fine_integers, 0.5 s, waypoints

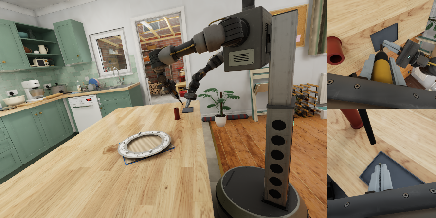R 560 -75 47, 11 60 -79, 98 -19 -1, 2. L 581 39 175, -10 -56 -82, 3 -83 56, 30. Base. Camera -186 1061 440, 65 -71 -28, -76 -63 -15
56039,-7540,4668,-20384,-16715,-6778,168,58101,3885,17472,25401,5,-1383,3019,0,0,0

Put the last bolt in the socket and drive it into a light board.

55997,-7527,4667,-20263,-16860,-6974,0,57768,1271,15533,25382,27,-1329,133,-2,0,1
